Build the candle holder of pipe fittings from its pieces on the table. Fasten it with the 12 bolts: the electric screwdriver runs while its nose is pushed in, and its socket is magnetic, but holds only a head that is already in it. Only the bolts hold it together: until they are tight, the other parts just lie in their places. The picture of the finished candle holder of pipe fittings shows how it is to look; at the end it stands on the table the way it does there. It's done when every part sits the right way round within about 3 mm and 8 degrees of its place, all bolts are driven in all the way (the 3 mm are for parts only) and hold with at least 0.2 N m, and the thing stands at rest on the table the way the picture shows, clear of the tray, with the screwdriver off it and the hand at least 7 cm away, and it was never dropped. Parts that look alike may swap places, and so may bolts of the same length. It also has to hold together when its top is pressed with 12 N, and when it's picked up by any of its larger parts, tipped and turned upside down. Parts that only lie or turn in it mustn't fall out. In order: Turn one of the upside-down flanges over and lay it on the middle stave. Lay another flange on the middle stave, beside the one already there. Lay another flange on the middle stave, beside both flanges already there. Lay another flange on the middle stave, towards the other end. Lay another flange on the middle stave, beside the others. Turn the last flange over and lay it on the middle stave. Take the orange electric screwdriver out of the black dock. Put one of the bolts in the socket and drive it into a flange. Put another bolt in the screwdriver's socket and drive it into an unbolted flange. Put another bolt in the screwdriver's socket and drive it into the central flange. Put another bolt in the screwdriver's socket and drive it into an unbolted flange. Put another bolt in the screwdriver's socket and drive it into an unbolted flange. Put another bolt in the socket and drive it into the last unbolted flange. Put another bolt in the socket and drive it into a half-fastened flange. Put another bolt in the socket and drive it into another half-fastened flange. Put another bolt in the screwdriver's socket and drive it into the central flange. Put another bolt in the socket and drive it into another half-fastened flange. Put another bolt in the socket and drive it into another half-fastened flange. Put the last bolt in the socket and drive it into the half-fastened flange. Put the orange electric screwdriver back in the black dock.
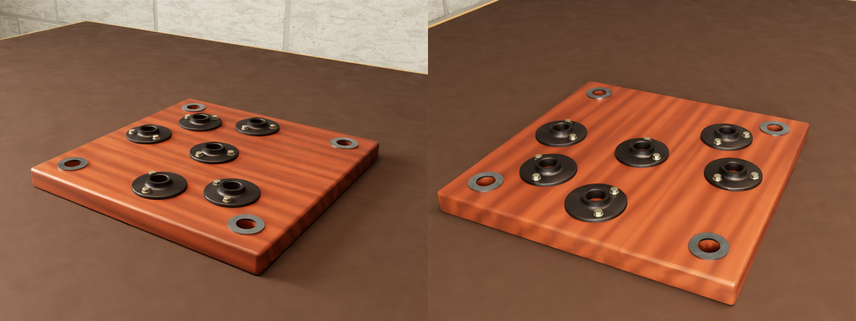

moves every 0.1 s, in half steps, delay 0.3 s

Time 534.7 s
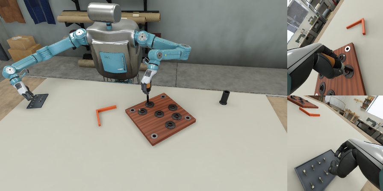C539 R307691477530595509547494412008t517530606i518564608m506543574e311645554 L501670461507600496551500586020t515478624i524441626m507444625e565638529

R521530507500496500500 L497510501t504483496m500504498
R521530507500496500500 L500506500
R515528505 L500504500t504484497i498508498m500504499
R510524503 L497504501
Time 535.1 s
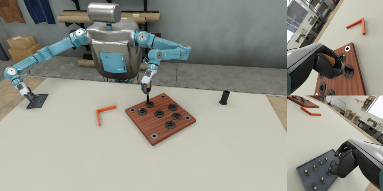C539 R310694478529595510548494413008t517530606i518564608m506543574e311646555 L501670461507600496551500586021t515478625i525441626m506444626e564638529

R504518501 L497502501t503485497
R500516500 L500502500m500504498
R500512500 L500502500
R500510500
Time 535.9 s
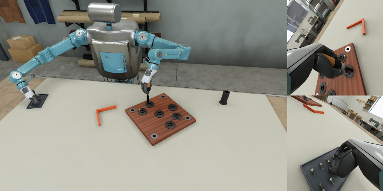C539 R313701479529595510550494413008t518530605i518564608m506543574e311649557 L502668461507600496551500586021t516478625i525441626m506443626e564638529

R500508500501498498500t500505499i501495498m500500497
Rm500500497
R503506499m500500497
Rt499503500i500497499m500500497
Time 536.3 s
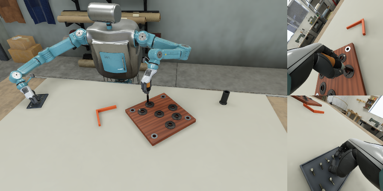C539 R313701479529595510550494413005t518532605i518561607m506543574e311649557 L501668461507600496551500586021t516478625i525441626m506443626e564638529

Rm500500497
Rt499502500i500497499m500500497
Rt500502500m500500497
Rt500502500i500498500m500500497 Lm500503499
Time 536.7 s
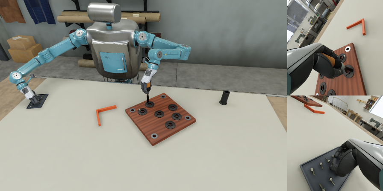C539 R313702479530595510550494414000t519537604i519556606m506543570e312650556 L501668461507600496551500586021t516478625i525441626m506443626e564638529

Ri500498500m500500497
Rt500502500
Rt500503500i501497500m500501498
hold
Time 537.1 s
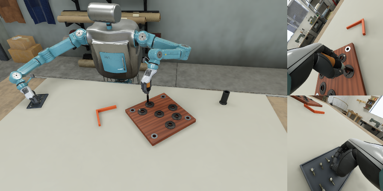C539 R313702479530595510550494414000t518539604i519554605m507543566e312650556 L501668461507600496551500586021t516478625i525441626m506443626e564638529

Lt502486497
Rt500504499i500496498m500501499
R500506500
hold
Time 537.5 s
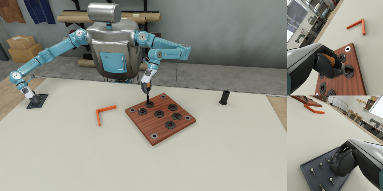C539 R313701479530595510550493414000t518539604i520554606m507544564e312650556 L501668461507600496551500586021t516478625i525441626m506443626e564638529

hold
hold
hold
R500504500
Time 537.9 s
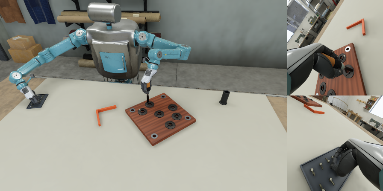C539 R313701479530595510550493414000t518539605i519554607m507545563e312650556 L501668462507600496551500586021t515478624i525441626m506443626e564638529

R500500500t500503500i501497499
R500492500
R500482500t500502499
R500476500
R500476500
R500484500t500503499m500500501
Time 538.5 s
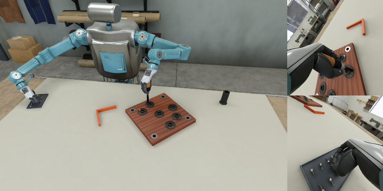C539 R313700479530595510550494414000t518540606i520554607m507545563e311649557 L501668461507600496551500586021t515478624i525441626m506443626e564638529

hold
hold
hold
Ri500497498
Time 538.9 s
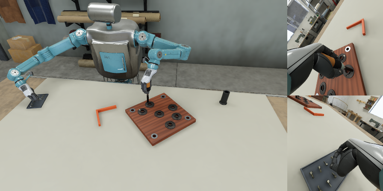C539 R313696479530595510550494414000t518539605i520553607m507545563e311648557 L501668461507600496551500586021t515478624i525441626m506443626e564638529

hold
hold
hold
hold
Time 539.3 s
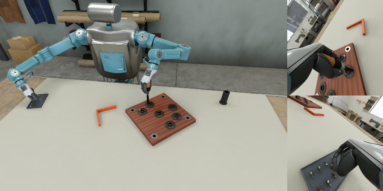C539 R313696479530595510550494414000t518540606i519554607m507545564e311648557 L501668461507600496551500586021t515478624i525441626m506443626e564638529

hold
hold
hold
Rm500500501
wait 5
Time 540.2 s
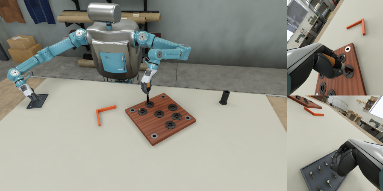C539 R313696479530595510550494414000t518540606i519554607m507545564e311648557 L501668461507600496551500586021t515478624i525441626m506443626e564638529

hold
hold
hold
hold
hold
hold
Li498509497
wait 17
R501496498
R503494499 L500500500
R509484497504500495500t501503499 L500496500i497509497
R518472495507502490500 L500490500
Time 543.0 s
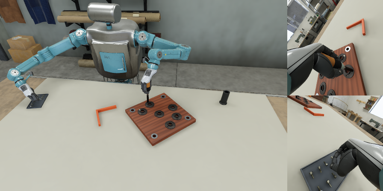C539 R313696479530595510550494414000t518540606i519554607m507545564e311648557 L501668461507600496551500586021t515478624i525441626m506443626e564638529

R535458490510502482500 L498480499t503486497
R550446486514500475500 L497466501
R566446483517500472500 L497458501
R578452478518502468500 L497454497
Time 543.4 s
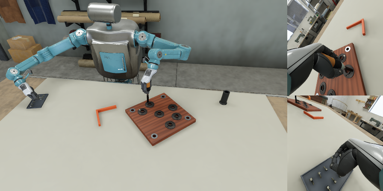C539 R316691478535593513549494413000t518540606i519554607m507545564e311647556 L501668461507600497551499586022t515478625i524440626m506443626e564638529

R585460476519502466500e516506469 L484450497500502500500
R589466477519502466500 L468448496t501486497
R589472477519502466500 L448448492499504502500
R589472475519502466500 L428448490499506502500
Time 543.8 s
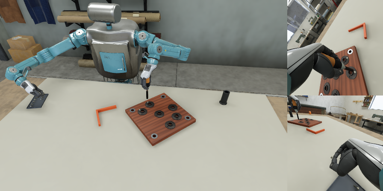C539 R332680474554581523547494412000t518540606i519554607m507545564e314647550 L500659461507600496551500586022t516478625i524440626m506443626e563638526

R591474476518502468500 L413448490500508500500
R591474476518500468500 L408446486500508500500
R591474478519500466500e529518473 L407446488497508501500
R591472478519502466500 L407446490497508501500e430456443
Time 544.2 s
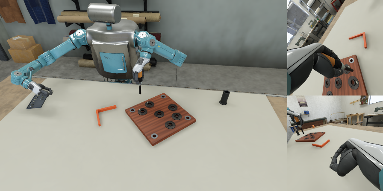C539 R352672469572561533545495411000t518540606i519554607m507545564e318650543 L488648460506600496554501584022t516478625i524441626m506443626e553641512

R593472479519502466500 L407446490497506501500e433444452
R594474479519502466500 L407444488499506502500
R595474477518502468500 L408446486499508502500e428446463
R595472477518502468500 L408448486497508503500t501486497e431440472
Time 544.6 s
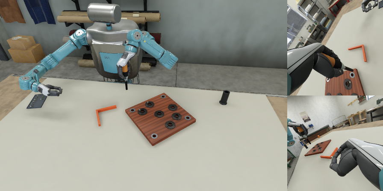C539 R372665464585536539544496410000t518540606i519554607m507545564e324654537 L468636457505600495559501581022t516478625i524441626m506443626e536635496

R592470480518502468500 L408446486497508503500
R589470482518502468500 L407446488499508502500
R578474485517502472500 L405448487499508502500
R563478486513502477500 L405448487497508503500
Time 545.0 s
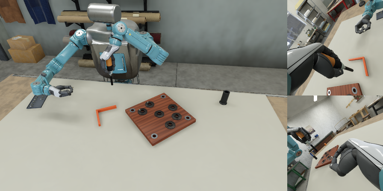C539 R393658459590509542542498409000t518540606i519554607m507545564e333660532 L448625455504600494563502578022t516478625i524441626m506443626e520623488

R541484490509502486500 L407448488497508503500e417446505
R523492494504502493500 L409448488497508501500t500486497e424434516
R509498499501502496500e500500500 L419454490497506501500
L436462490499504504500
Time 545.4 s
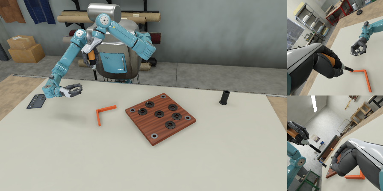C539 R408652455590487541541500409000t518540606i519554607m507545564e342665528 L427614452503600494568503574022t515478625i524441626m506443626e500612486

L458474493499504504500m500504498
L478488495
L490494497
hold
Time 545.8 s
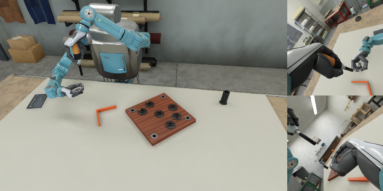C539 R410651455590484540540500408000t518540606i519553607m507545564e344665527 L411605451501600493571504571022t515478624i524441626m506443626e484600490

hold
hold
hold
hold
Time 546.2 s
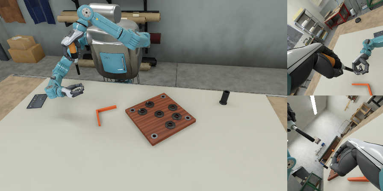C539 R410651454590484540540500408000t518540606i519553607m507545564e344665528 L409604450501600493571504570021t515478624i524441626m506443626e481599492

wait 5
Rt500503498
hold
hold
hold
hold
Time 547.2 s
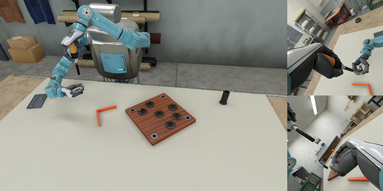C539 R410651454590484540540500408000t518540606i519554607m507545564e344665528 L409604450501600493571504570021t515478624i524441626m506443626e481599491

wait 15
Ri500498499
hold
hold
hold
hold
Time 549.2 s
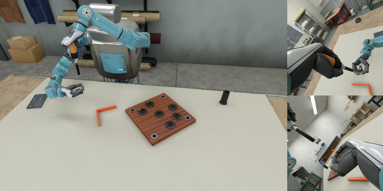C539 R410651454590484540540500408000t518540606i519554607m507545564e344665528 L409604450501600493571504570021t515478624i524441626m506443626e481599491

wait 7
Li499509497
hold
hold
Lt501486497
hold
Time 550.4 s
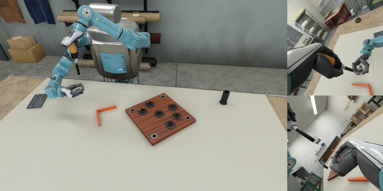C539 R410651454590484540540500408000t518540606i519554607m507545564e344665528 L409604450501600493571504570021t515478624i525441626m506443626e481599491

hold
Lt502486497
hold
hold
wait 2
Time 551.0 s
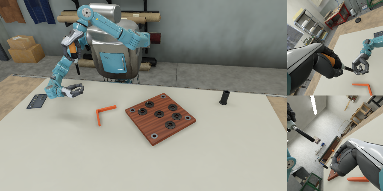C539 R410651454590484540540500408000t518540606i519554607m507545564e344665528 L409604450501600493571504570021t515478624i525441626m506443626e481599491

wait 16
L500502500500502500500
L502508501500504500500
L504520501497508503500
L506536502496514505500
L507550504496520505500
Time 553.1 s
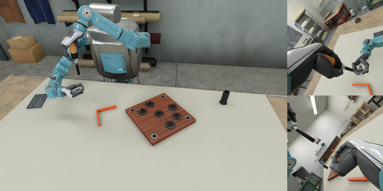C539 R410651454590484540540500408000t518540606i519554607m507545564e344665528 L409605450501600493572504570021t515478624i525441626m506443626e481599491

L505554504496522507500
L505548504498518506500
L504538501499512504500i497510496
L500524500
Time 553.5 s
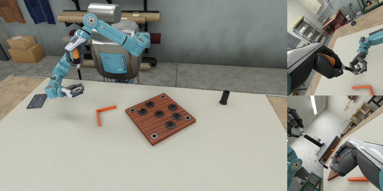C539 R410651454590484540540500408000t518540606i519554607m507545564e344665528 L410613451496599490579509561021t515478624i525441626m506443626e487607488

L500512500
Lt502486498i498509497
L500500500
hold
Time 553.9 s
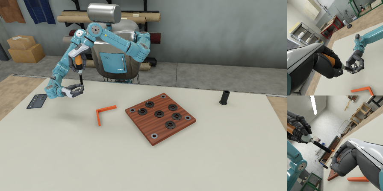C539 R410651454590484540540500408000t518540606i519554607m507545564e344665528 L411621451493599489583512554021t515478624i524441626m506443626e492615486

Lt502486497
hold
hold
hold
hold
hold
hold
hold
hold
hold
hold
hold
hold
hold
hold
hold
hold
hold
Lt501486497
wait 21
Rt500503498 L499498504500502500500
L500500506
L501502511500502500500
L503504516500504500500
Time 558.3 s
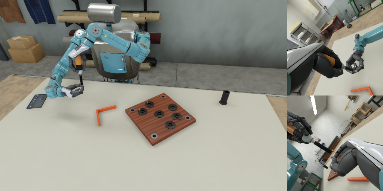C539 R410651454590484540540500408000t518540606i519554607m507545564e344665528 L411621451493599489583512555021t515478625i525441626m506443626e492616485

L502504513
R500498500 L500502506500502500500
L499500502
hold
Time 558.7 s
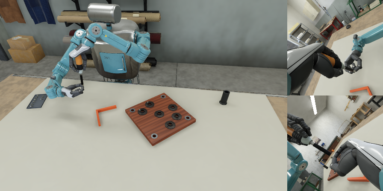C539 R410651454590484540540500408000t518540606i519554607m507545564e344665528 L411622453493599489584512553021t515478625i525441626m506443626e493617485

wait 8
L500500500
L500502500
L500504500
hold
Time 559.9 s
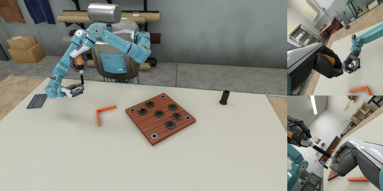C539 R410651454590484540540500408000t518540606i519554607m507545564e344665527 L411622454493599489585512552021t515478625i525441626m506443626e493617485

L499502502
hold
L500500500
hold
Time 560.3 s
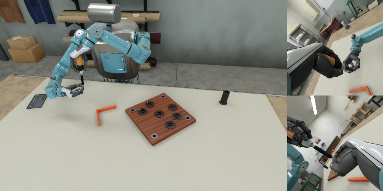C539 R410651454590484540540500408000t518540606i519554607m507545564e344665527 L411623454493599489585512552021t515478625i525441626m506443626e493618485

hold
L500498500
hold
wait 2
L499500502
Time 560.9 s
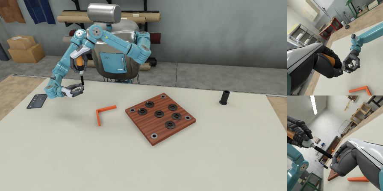C539 R410651454590484540540500408000t518540606i519554607m507545564e344665527 L411624454493599489585512552021t515478625i525441626m506443626e493618485

hold
L500498500
L502494501
L502488501
L501482498
L500478494
L501478490
Rt500501500i500498499 L500484487
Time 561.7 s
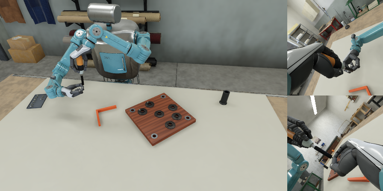C539 R410651454590484540540500409000t518540606i519554607m507545564e344665527 L411623454493599489585512552021t515478625i525441626m506443626e493618485

L500492487
L501500504
hold
L501500504
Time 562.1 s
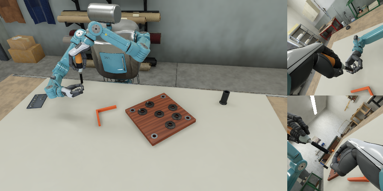C539 R410651454590484540540500408000t518541605i519553607m507545564e344665527 L411619452493599489585512552021t515478625i525441626m506443626e492615486

hold
hold
hold
hold
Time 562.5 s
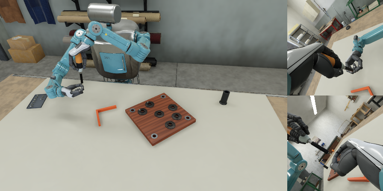C539 R410651454590484540540500408000t518541605i519553607m507545564e344665527 L411619452492599489585512552021t515478625i525441626m506443626e492615486

hold
hold
hold
hold
hold
hold
hold
hold
hold
hold
hold
hold
hold
hold
hold
Lt502486497
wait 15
